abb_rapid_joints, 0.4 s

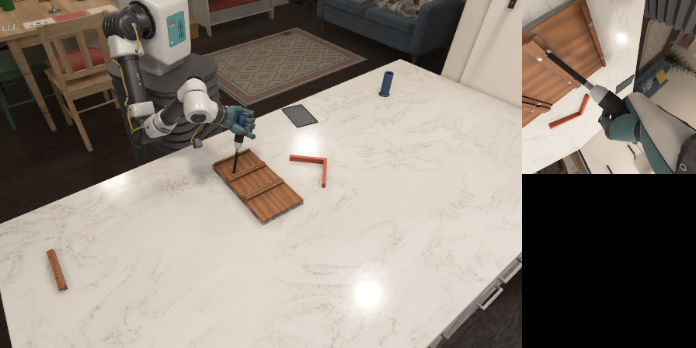R joints 23 18 120 64 -90 -139, 544 -148 163, 87 40 -28, -49 69 -53, 0, tips 36 65 102, 20 36 72, 6 35 71, -9 30 67, -24 37 55. Torso joints 276. Base. Camera 1071 -927 832, -42 62 -67, 83 55 -1
MoveAbsJ [23.2,18.4,120.3,64.2,-90.3,-138.6], vmax, fine, tool0;
g_MoveTo 0.0;
Set_thumb [36.1,65.2,102.0];
Set_index [19.6,35.9,71.6];
Set_middle [5.6,35.0,70.9];
Set_ring [-9.1,30.5,66.8];
Set_little [-23.8,36.7,54.6];
Set_torso [276.1];
Set_base [0.0,0.0,0.0];

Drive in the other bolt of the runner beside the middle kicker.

MoveAbsJ [23.9,18.7,120.3,64.6,-90.7,-138.0], vmax, fine, tool0;
Set_thumb [34.0,73.7,96.5];
Set_index [20.6,43.9,51.6];
Set_middle [3.6,44.0,52.9];
Set_ring [-10.3,40.9,46.3];
Set_little [-18.7,38.7,57.6];
Set_base [-0.1,-0.2,0.0];
